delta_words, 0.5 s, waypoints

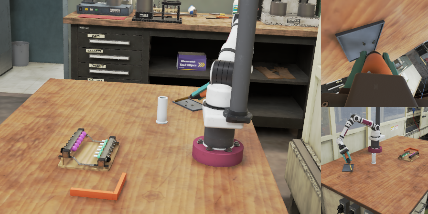R 190 595 1974, -73 61 29, -65 -51 -56, 32. Camera 652, 1 31 95, 100 -5 0

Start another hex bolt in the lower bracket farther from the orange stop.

R right 18 up 25 away 11 tipaway 1 ccw 3 tipright 7 close 32
